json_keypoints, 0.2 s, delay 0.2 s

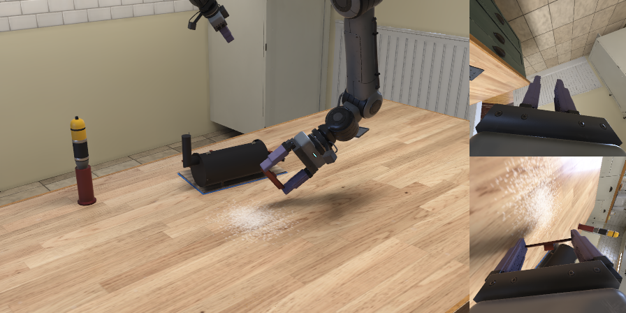R -9 -376 79, -69 38 -62, -62 12 77, 88. L 411 329 290, 64 6 -77, 35 86 36, 30. Base. Camera -885 -1274 647, 59 71 -38, 77 -64 -1
{"right": {"points": [73.5, -421.9, 153.4, 24.6, -382.9, 37.6, -42.9, -369.6, 121.2]}, "left": {"points": [334.3, 321.8, 382.1, 420.0, 350.3, 299.2, 402.5, 307.4, 281.2]}, "base": [0.0, 0.0, 0.000]}

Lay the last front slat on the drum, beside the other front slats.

{"right": {"points": [126.2, -398.8, 157.7, 74.0, -346.9, 50.9, 5.8, -374.7, 115.9]}, "left": {"points": [334.5, 322.2, 382.2, 420.1, 350.7, 299.3, 402.6, 307.7, 281.4]}, "base": [0.1, -0.1, 0.000]}
